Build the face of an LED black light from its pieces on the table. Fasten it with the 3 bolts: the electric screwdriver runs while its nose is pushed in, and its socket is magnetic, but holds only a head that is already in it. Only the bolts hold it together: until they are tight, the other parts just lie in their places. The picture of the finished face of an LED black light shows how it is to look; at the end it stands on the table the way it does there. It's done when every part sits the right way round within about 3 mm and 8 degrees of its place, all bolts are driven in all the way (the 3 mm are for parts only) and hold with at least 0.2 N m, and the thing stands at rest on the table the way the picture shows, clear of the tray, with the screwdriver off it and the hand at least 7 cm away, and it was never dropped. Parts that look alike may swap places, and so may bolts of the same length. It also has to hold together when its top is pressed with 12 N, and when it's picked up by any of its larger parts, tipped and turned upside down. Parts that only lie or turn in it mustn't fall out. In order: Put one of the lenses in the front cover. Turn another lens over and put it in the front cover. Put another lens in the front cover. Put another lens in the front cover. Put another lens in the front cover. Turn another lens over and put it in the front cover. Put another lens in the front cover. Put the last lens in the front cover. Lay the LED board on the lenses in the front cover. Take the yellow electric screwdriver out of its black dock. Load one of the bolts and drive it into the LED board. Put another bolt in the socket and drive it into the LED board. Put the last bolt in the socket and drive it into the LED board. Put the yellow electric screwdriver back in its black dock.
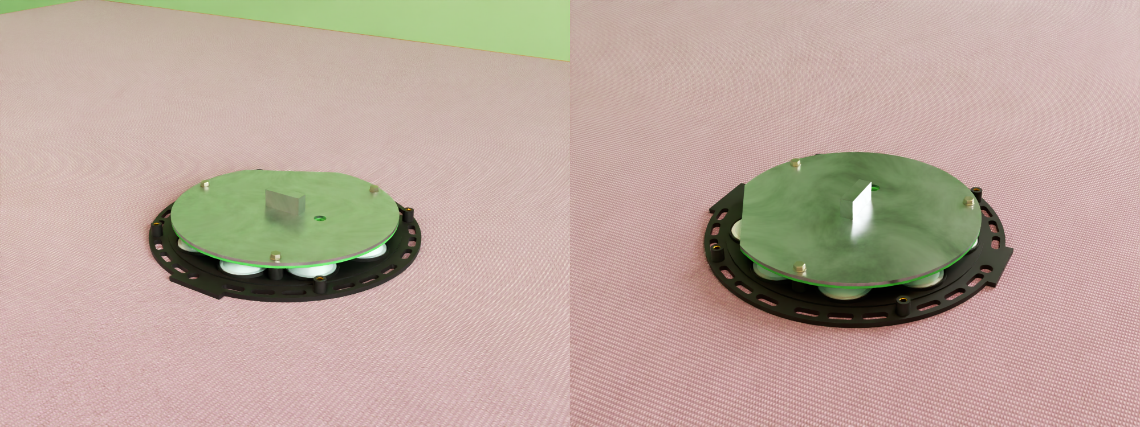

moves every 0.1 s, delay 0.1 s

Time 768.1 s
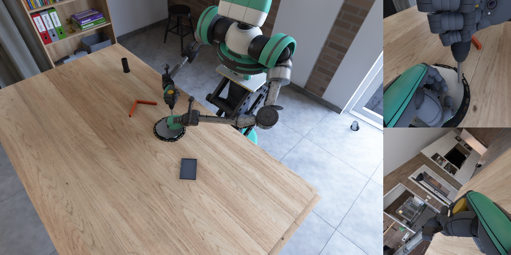C548 R488701482580491440440490421000t535564603i520538568m506536567r491533563l478532559e495715607 L479745482501587550600500497003t517466606i518440608m506457574r490460566l479461560e585693444

hold
hold
Lr499499500
Rm499508493
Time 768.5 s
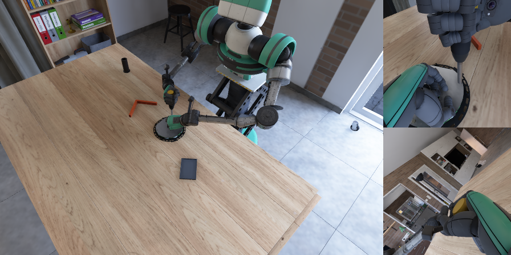C548 R488701482580491440440490421000t535564603i520538568m506536567r491533563l478532559e496715607 L479745482502587550600500497003t517466606i518440608m506457574r491460566l479461560e585693444

hold
hold
hold
R500504499
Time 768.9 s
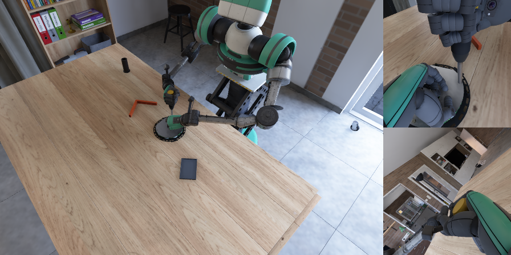C548 R488701482580491440440490421000t535564603i520538568m505536567r491533563l478532559e496715607 L479745482502587550600500497003t517466606i518440608m506457574r490459566l479461560e585693444

Lr500501500
hold
hold
R500503500
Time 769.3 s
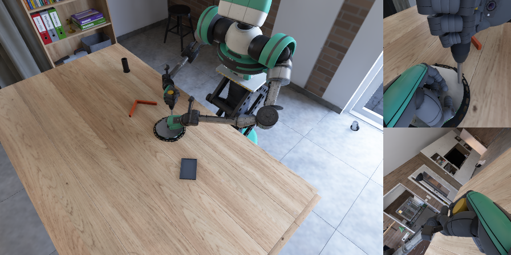C548 R487701482580491440440490421000t535564603i520538568m505536567r491533563l478532559e495715607 L479745482501587550600500497003t517466606i518440608m506457574r490460566l479461560e585693444

Rm500508493
Rr499511490
Rl501511490
hold
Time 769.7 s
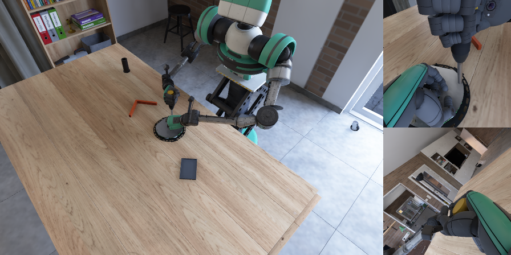C548 R487701482580491440440490421000t535564603i520537567m506536567r491533563l478531559e495715607 L479745482502587550600500497003t517466606i518440608m506457574r490460566l479461560e585693444

hold
Lr499500501
hold
hold
Rr498511490 Lr500499500
Ri501507490
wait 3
Ri500507490
hold
Rm499508494
R500502500
R501500500500500499500 Lr501500500
R501498500 L500500500
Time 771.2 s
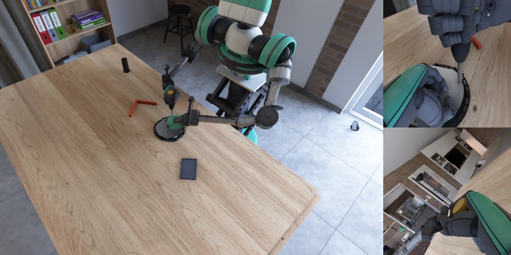C548 R487701482580491440440490421000t535564603i520538568m505536567r491533563l478532559e496715607 L479745482501587550600500497003t517466606i518440608m506457574r490460566l479461560e585693444

R500499500l501511490
R499500500500500499500 L500501500
hold
Lr499500500
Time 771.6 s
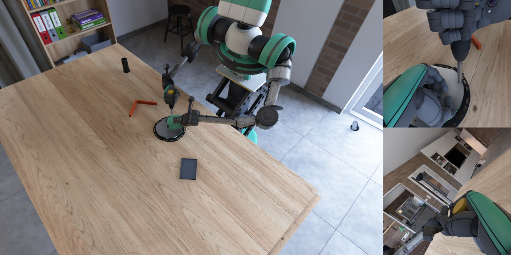C548 R488701482580492440440490421000t535564603i520538568m505536567r491533563l478532560e495715607 L479745482502587550600500497003t517466606i518440608m506457574r491460566l479461560e585693444

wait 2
Lm500499501
Rm500508493
Lm501499501
hold
R500500500 L500502500
R501499500l501510490 L500504500
L500505500
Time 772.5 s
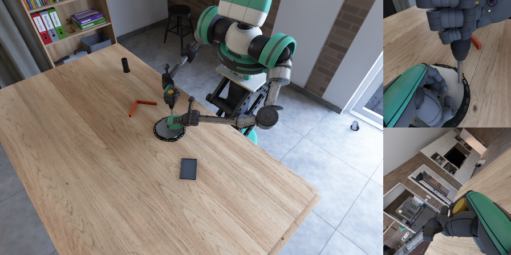C548 R488700482580492440440490421000t535564603i520538568m505536567r491533563l478532560e495715607 L479745482501587550600500497003t517466606i518440608m507456574r490460566l479461560e586693444

L501506500
hold
L501506500m499500501
Lr500500501
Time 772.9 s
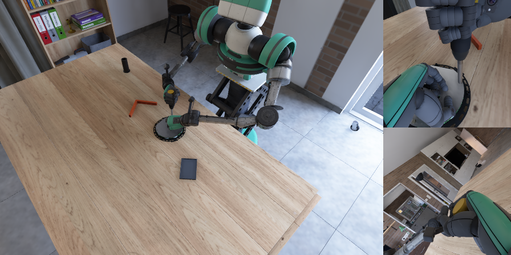C548 R488700482580492440440490421000t535564603i520538568m505536567r491533563l478532560e495715607 L479745481500587549600501497003t517466606i518440608m506457573r490460566l479461560e586693444

hold
Lm500500502
Lr500499500
hold
Lm500499502
R499499499500500499500
hold
R499499500
Rl501510489
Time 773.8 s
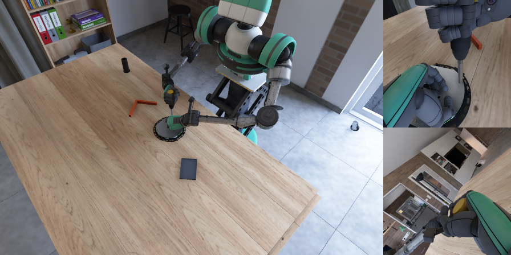C548 R487700482580491440440490421000t535564603i520538568m505536567r491533563l478532560e495715607 L479745481500587549600501497003t517466606i518440608m506457574r490459566l479461560e586693444

Lm501499503
hold
Rr499511490 Lr500501500
hold
hold
Lm499498502
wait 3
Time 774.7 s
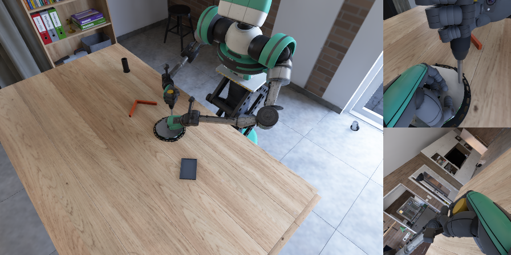C548 R487700482580491441440490421000t535564603i520538568m505536567r491533563l478532559e495715607 L479745481500587549600501497003t517466606i518440608m506456574r490460566l479461560e586693444

hold
hold
Lm500499503
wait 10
Lm501498503
hold
hold
Rl501510490 Lm500499503r500499500
hold
Ri501506489
hold
Lm499499503
hold
hold
Lm500499502
hold
Rr498511490
hold
hold
hold
Lr500501500
Ri500507490
hold
hold
hold
hold
Lm499498502r499499500
hold
hold
Lm500499502
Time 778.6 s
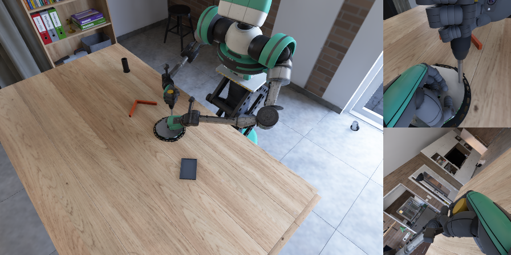C548 R487700482580491441440490421000t535564603i520538568m505536567r491533563l478532559e495715607 L479745481500587549600501497003t517466606i518440608m506456574r490460566l479461560e586693444

hold
Rr499511490
hold
Lr501500499
Lm501500502
hold
Lr500500501
hold
hold
Lm500499502
hold
Lr499500500
hold
hold
Rl502511490
Lm499499502
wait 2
Lr500499500
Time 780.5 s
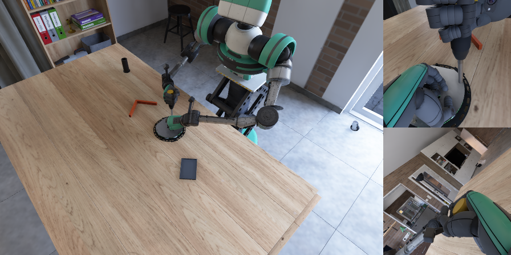C548 R487700482580491441440490421000t535564603i520538568m505536567r491533563l478532559e495715607 L479745481500587549600501497003t517466606i518440608m506456574r490459566l479461560e586693444

hold
hold
Rl501510490 Lm501499502
hold
Lr501500500
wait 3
Lm500500503
hold
R500498499 Lr499501500
hold
Lm499499502
R500498500
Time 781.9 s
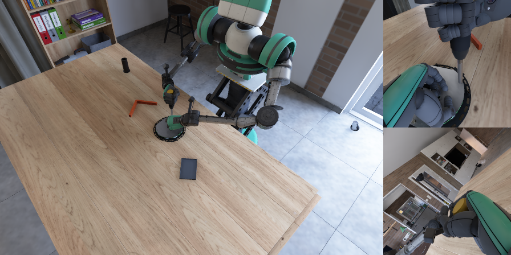C548 R487700482580491441440490421000t535564603i520538568m505536567r491533563l478532559e495715607 L479745481500587549600501497003t517466606i518440608m507457575r490460566l479461560e586693444

Lm500499501
R499499500 Lm500499501r500499500
R499499499
R499498499
R500497500
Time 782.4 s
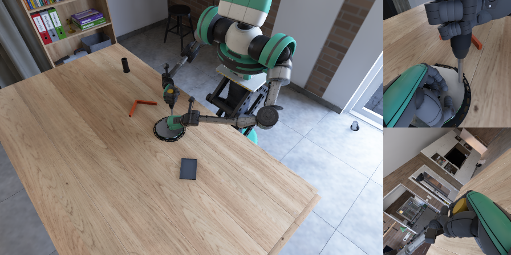C548 R487699482580490441440490421000t535564603i520538568m506536567r491533563l478532560e495715607 L479745481500587549600501497003t517466606i518440608m506457574r490460566l479461560e586693444

R500495500i501507489
R500493500
R499485500 L501502501t500503500i500498500
R499473500e482488505 L501495501
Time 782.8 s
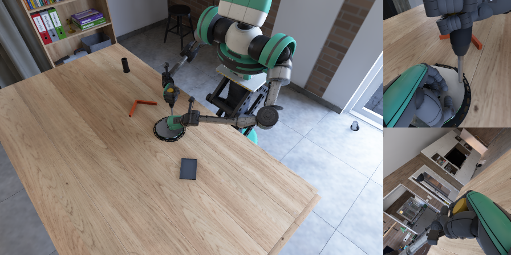C548 R488697482580490440440491421000t535564603i520538568m506536567r491533563l478532560e493714608 L479745481500587549600501497003t517466606i518440608m506457574r490460566l479461560e586693444

R499462501 L501484501t500502500
R499456503 L500473500
R494458510500501501500l501510490 L505467494499499500500t500503500i499496500m500500499
R485466519500504501500e487478521 L514466483496498499500
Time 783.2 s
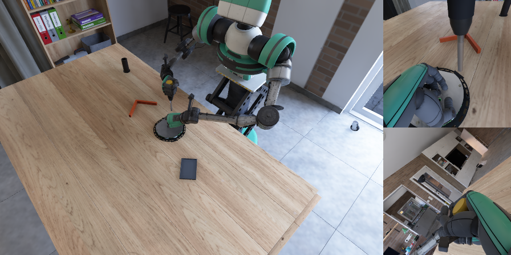C548 R486680483580491440440490421000t535564603i520538568m506536567r491533563l478532560e483706611 L479737481501587550600500497007t517469606i518438608m506456576r490459566l479461560e587689442

R477477527500508500500r498511490 L522468472492496499500t500504500i499496499
R472486531500511500500m499508493 L528474466490495499500t499506500i499495499
R470493533500512500500 L530479464489495498500e532477487
R469497534500511500500 L530481463489495498500t499507500i499493500
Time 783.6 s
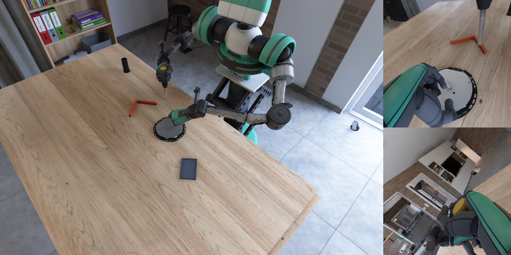C548 R475671494571491430430490429000t535564603i520538568m505536567r491533563l478532560e486699624 L490725469499592538600499504016t517474606i517432607m506456575r490459566l479461560e599680436

R469499535500511500500 L530481463490495498500t500504500i500496500
R468500535500511500500e526502517 L531480463489495498500t500505500i500495500
R467500535500510500500 L531479463488495498500i500497500
R467501535500510500500e523503510 L531480463488494498500
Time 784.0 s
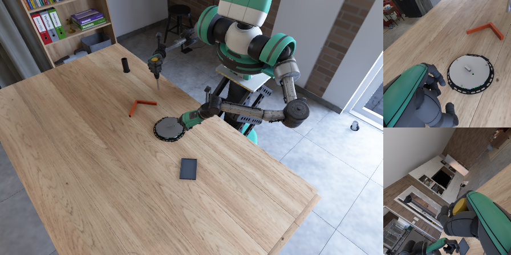C548 R463671507560491421420491441000t535564603i520538568m505536567r491533563l478532560e494699630 L501718454499597525599498512023t517480606i517426607m506456575r490459566l479461560e610674434

R467501536500511500500 L529482465488494498500
R466501536500511500500i500507490e518502506 L526484470489495498500
R465501536500511500500 L521487476491496499500
R465502536500511500500 L515491482494497499500
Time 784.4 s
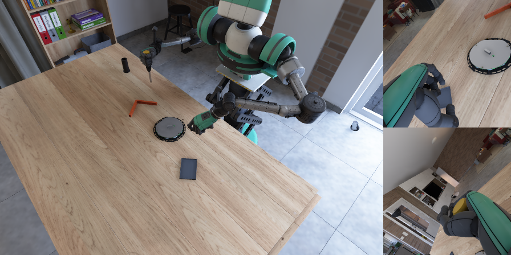C548 R448671521547491412412491454000t535564603i520538568m505536567r490533563l478532560e503700634 L514710439500600508598498521027t517482606i517424607m506456575r490459566l479461560e622667434

R466502537500511500500e511501502 L509495489496499499500
R467502537500511500500 L504498496
R467501537500511500500m500508494
R466500537501511500500e502499502
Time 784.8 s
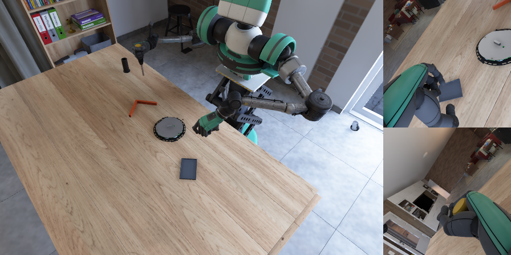C548 R432671536532490406405491469000t535564603i520538568m505536567r490533563l478532560e508701635 L519707433501600501597499523027t517482606i517424607m506456575r490459566l479461560e627664435

R466500536501511500500r499511490 L500500500
R466500536500511500500e498498501
R466500537500511500500
R467499537501511500500
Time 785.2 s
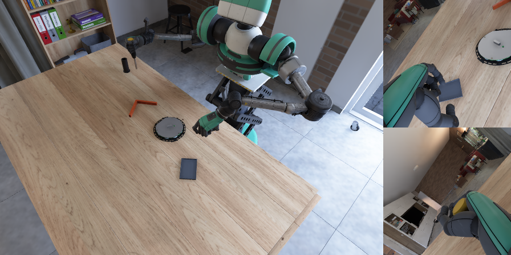C548 R417672552516490402402492485000t535564603i520538568m505536567r491533563l478532560e508701635 L519707433501600501597499523027t517482606i517424607m506456575r490459566l479461560e627664435

R468499536501511500500e493496502
R468499536500511500500
R468499536500511500500
R468498538501511500500e490494501
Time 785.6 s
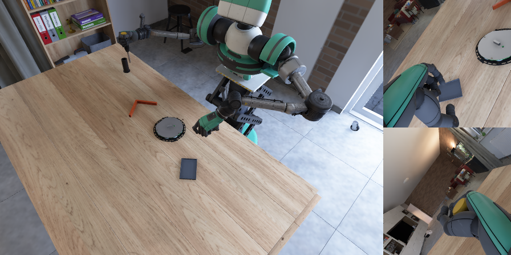C548 R401672568500490400400492501000t535564603i520538568m505536567r491533563l478532560e505700635 L519708433501600501597499523027t517482606i517424607m506456575r490459566l479461560e627665435

R469500537501511500500m500508493
R472502533500511500500
R478506525501509500500
R486510516501505500500
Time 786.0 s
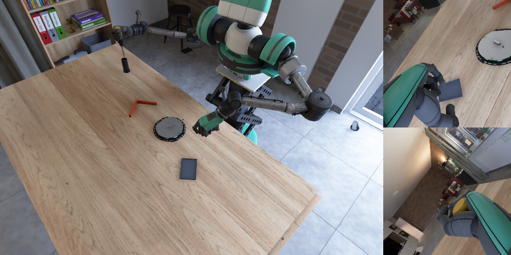C548 R387672584485490402402492516000t535564603i520538568m506536567r491533563l478532560e500699634 L519707433501600501597499523027t517482606i517424607m506456575r490459566l479461560e627664435

R493513508e498501498
R498513503
R500509501501501500500
R500504500501501499500
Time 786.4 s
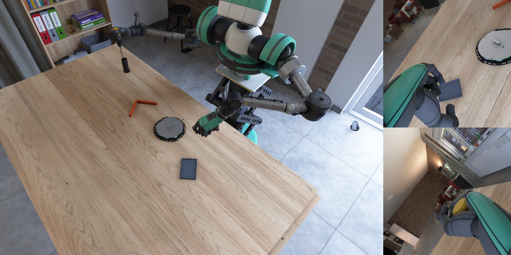C548 R383678588481490402402491520000t535564603i520538568m506536567r491533563l478532560e499700632 L519708433501600501597499523027t517482606i517424607m506456575r490459566l479461560e627665435

hold
hold
hold
hold
Rl501510489
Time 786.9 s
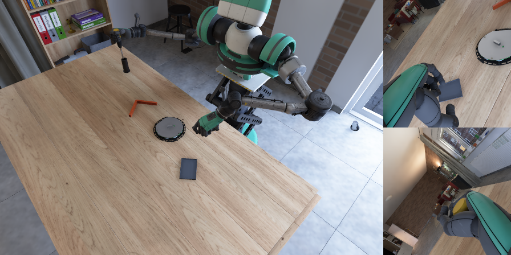C548 R383679588480491403403492521000t535564603i520538568m505536567r491533563l478532559e499700632 L519708433501600501597499523027t517482606i517424607m506456575r490459566l479461560e627665435

hold
hold
hold
hold
hold
hold
hold
hold
hold
hold
hold
hold
hold
Rm499508494
hold
hold
hold
hold
hold
hold
hold
Rm500508493
hold
hold
hold
hold
Rl501510490
hold
Ri501507490
hold
hold
hold
hold
hold
hold
hold
hold
hold
hold
hold
hold
hold
Ri500507490
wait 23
Rm500508494
hold
hold
hold
hold
hold
hold
hold
hold
hold
hold
hold
Rm499508493
hold
hold
hold
hold
hold
Rl502511489
hold
hold
hold
hold
hold
hold
hold
hold
hold
Rm500508494r498511490
Rl501510490
hold
hold
hold
hold
Rm500508493
hold
hold
hold
hold
Rr499511490
hold
hold
hold
hold
hold
hold
Ri501507490
hold
hold
hold
hold
hold
hold
hold
Rm499508493
hold
hold
hold
hold
hold
Ri500507490
hold
hold
hold
hold
hold
hold
hold
hold
hold
Rm500508494
hold
hold
hold
hold
hold
R501500500
R502503502m500508493
R503507504
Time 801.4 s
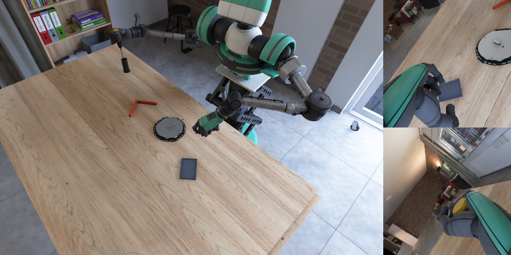C548 R383679588480491403403492521000t535564603i520538568m505536567r491533563l478532560e499700632 L519708433501600501597499523027t517482606i517424607m506456575r490459566l479461560e627665435

R502514503
R500520501
R500524499
R500526499
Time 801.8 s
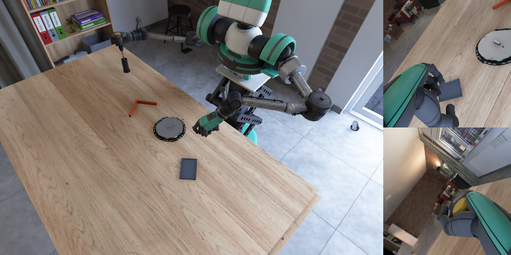C548 R383686589480491403403492521000t535564603i520538568m506536567r491533563l478532560e500703630 L519708433501600501597499523027t517482606i517424607m506456575r490459566l479461560e627665435

R500526500
R500523500
R501518501
R501512501
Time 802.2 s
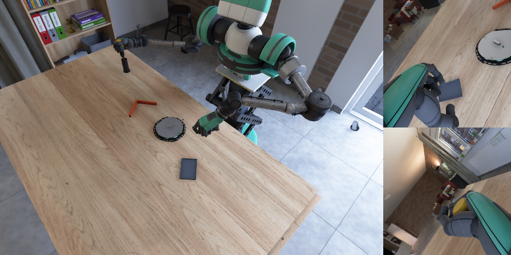C548 R383698589480491403403492521000t535564603i520538568m506536567r491533563l478532560e500708624 L519708433501600501597499523027t517482606i517424607m506456575r490459566l479461560e627665435

R501506500
hold
R500499500
hold
hold
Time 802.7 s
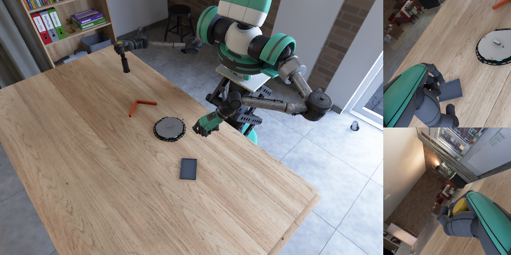C548 R383700589480491403403492521000t535564603i520538568m506536567r491533563l478532560e500709623 L519708433501600501597499523027t517482606i517424607m506456575r490459566l479461560e627665435

Rm499508493
hold
Rl501510490
R501501500
R501503500
R500504500
R500505500
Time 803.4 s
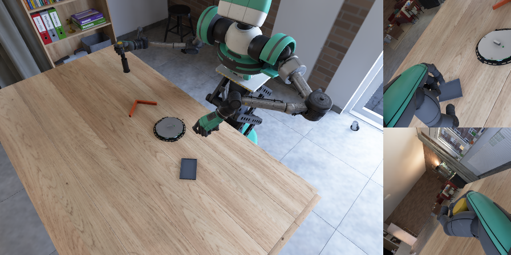C548 R383701589480491403403492521000t535564603i520538568m505536567r491533563l478532559e500709622 L519707433501600501597499523027t517482606i517424607m506456575r490459566l479461560e627664435

R500499500
hold
hold
hold
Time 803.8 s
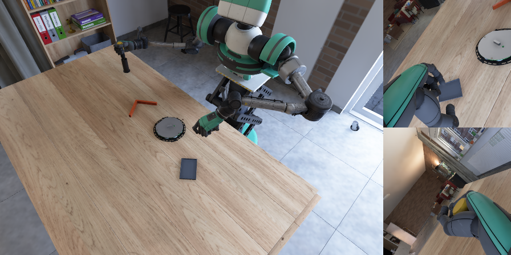C548 R383701589480492402403492521000t535564603i520538568m505536567r491533563l478532560e500709623 L519708433501600501597499523027t517482606i517424607m506456575r490459566l479461560e627665435

R501499500
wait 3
Rm500508493
hold
R499500499l501510489
R498500498
R500500498
R502500498
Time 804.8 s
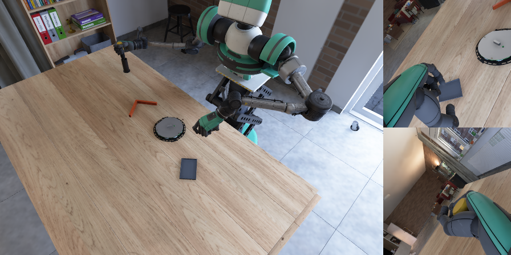C548 R383701589480491402403492521000t535564603i520538568m506536567r491533563l478531559e500709622 L519707433501600501597499523027t517482606i517424607m506456575r490459566l479461560e627664435

R503500500
R504500502
R503499503m500508494
R501499503
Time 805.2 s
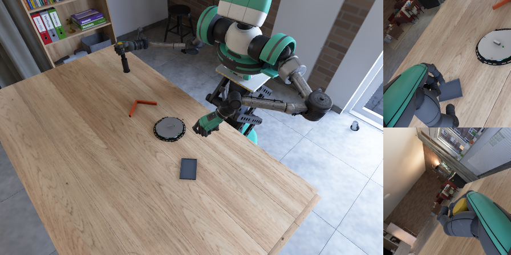C548 R384701589480491402403492521000t535564603i520538568m506536567r491533563l478531559e501709623 L519708433501600501597499523027t517482606i517424607m506456575r490459566l479461560e627665435

R498500503
R497500502
R497501501
R496501500
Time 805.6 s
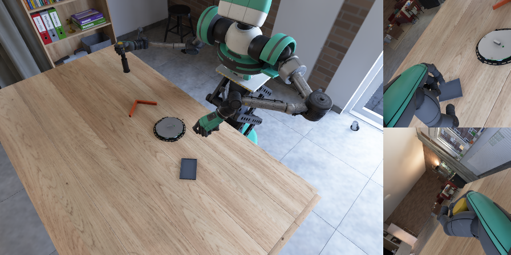C548 R383701590479491403403493521000t535564603i520538568m506536567r491533563l478531559e500709622 L519708433501600501597499523027t517482606i517424607m506456575r490459566l479461560e627664435

R497500499l501510490
R498500498
R500501499
R501500501
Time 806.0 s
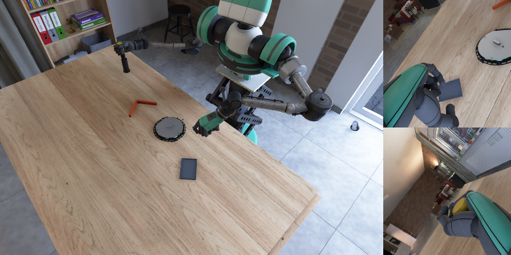C548 R383701589479491403403493522000t535564603i520538568m506536567r491533563l478531559e500709622 L519707433501600501597499523027t517482606i517424607m506456575r490459566l479461560e627665435

R501500501r498511490
Rm499508493
hold
R500500501
hold
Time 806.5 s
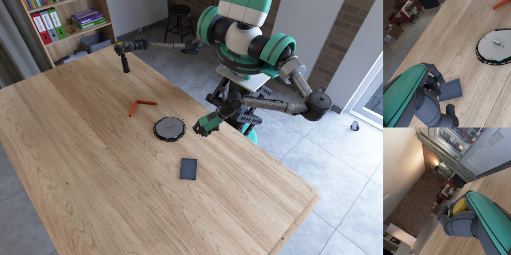C548 R383702589479491403403493521000t535564603i520538568m505536567r490533563l478532559e500709622 L519708433501600501597499523027t517482606i517424607m506456575r490459566l479461560e627665435

Ri501506489
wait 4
Re490523455
hold
R499503500
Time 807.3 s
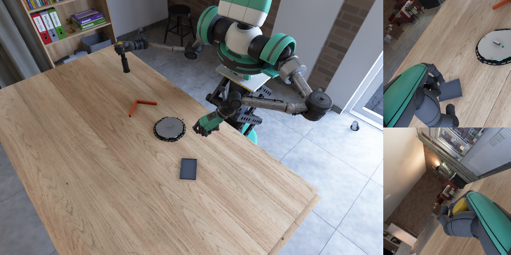C548 R383701589479490403403492522000t535564603i520537567m505536567r490533563l478531559e499713615 L519707433501600501597499523027t517482606i517424607m506456575r490459566l479461560e627665435

hold
hold
Ri500507490
hold
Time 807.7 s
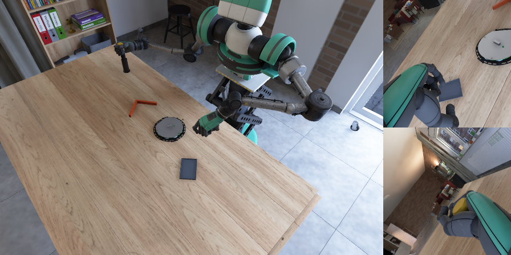C548 R383702589479491403403493521000t535564603i520538568m505536567r490533563l478531559e498715611 L519707433501600501597499523027t517482606i517424607m506456575r490459566l479461560e627665435

hold
hold
hold
Rr499511490
hold
Rm500508494
hold
hold
hold
hold
hold
Rm500508493
hold
hold
Rl502511490
hold
hold
hold
hold
hold
hold
hold
Rl501510490
Rm499508493
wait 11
Rm500508494
hold
R500499500
R500498500
R501498500
R502499499
R502500498
R501501499
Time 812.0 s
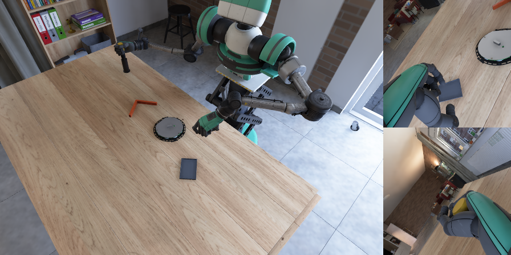C548 R384702589479491403403493521000t535564603i520538568m506536567r491533563l478532560e499716610 L519708433501600501597499523027t517482606i517424607m506456575r490459566l479461560e627665435

R501502499m499508493
R501502500
R500502500r498511491
R500502500
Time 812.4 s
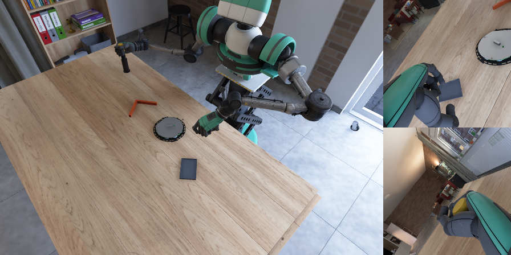C548 R384703589480491403403492521000t535564603i520538568m505536567r491533563l478532560e499716610 L519708433501600501597499523027t517482606i517424607m506456575r490459566l479461560e627665435

R500502499
hold
R500499500
Rr499511490
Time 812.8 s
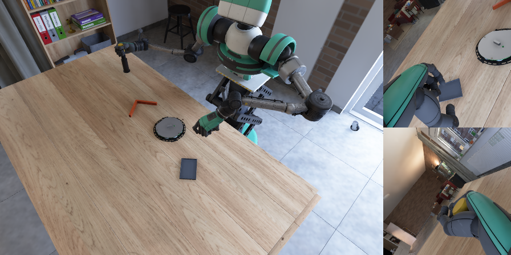C548 R384703589479492402403492521000t535564603i520538568m505536567r490533563l478532560e499716610 L519707433501600501597499523027t517482606i517424607m506456575r490459566l479461560e627665435

Rm500508493
hold
hold
hold
Rl501510489
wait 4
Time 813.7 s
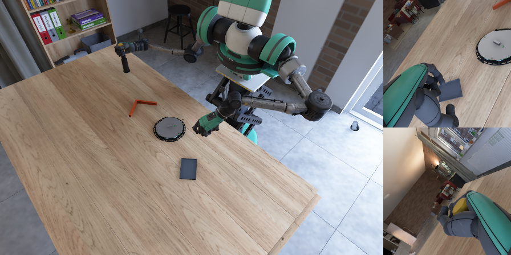C548 R384703589480491402403492521000t535564603i520538568m505536567r491533563l478532559e499716610 L519708433501600501597499523027t517482606i517424607m506456575r490459566l479461560e627665435

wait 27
Rr498510489
hold
hold
hold
hold
Rr499511490
hold
hold
hold
hold
hold
hold
hold
hold
hold
Rm500509494
R500500500i500502498m500502499r500502499l501502498
Rt502504499i500502511m500502503
Rt516510498i503524543m499510534r500501513l501502501
Rt527517491i510572548m499554558r496526548l497512528
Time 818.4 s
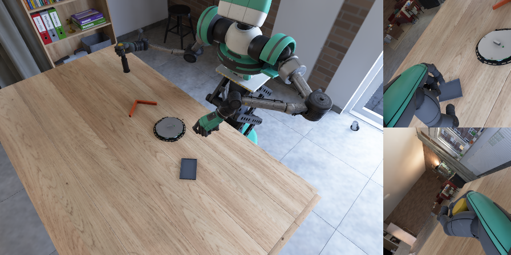C548 R384703589480491402403492521000t536564603i520537571m506536569r491532565l477531562e499716610 L519708433501600501597499523027t517482606i517424607m506456575r490459566l479461560e627665435

Rt529518486i513599517m501610532r490580552l484551543
Rt517515485i511580487m503609495r487608518l470581522
Rt505515486i505538479m499567471r491585486l476575495
Rt502508492i502512488r496538478
